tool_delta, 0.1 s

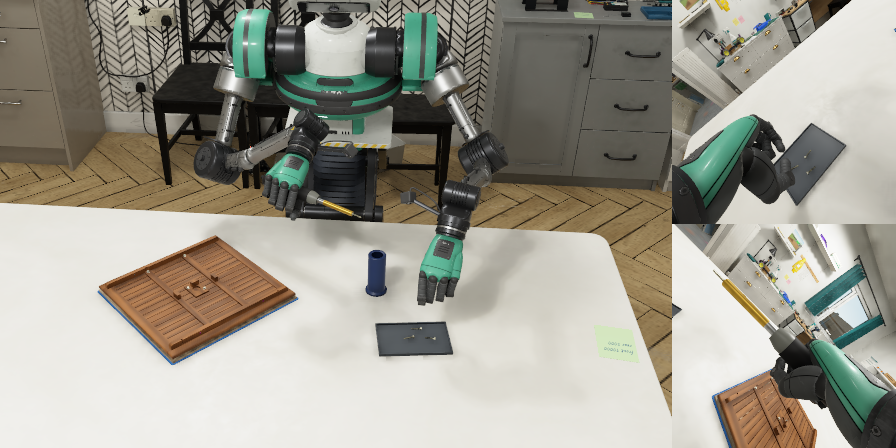R -112 845 1361, -27 91 -31, -18 -37 -91, 0, tips 37 65 102, 20 37 69, 5 35 70, -9 29 68, -21 28 68. L 175 938 1204, -13 99 -1, 31 5 95, 2, tips 18 -34 106, 18 -60 108, 6 -43 73, -10 -40 65, -21 -39 59. Base. Camera 1027, 0 53 85, 100 0 0

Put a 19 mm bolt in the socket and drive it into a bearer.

R465512457507486501500t498508495i501507484m500509483r499512480l498512478 L475490529500489494500t500500500i500500500m500500500r500500500l500500500 B500500500
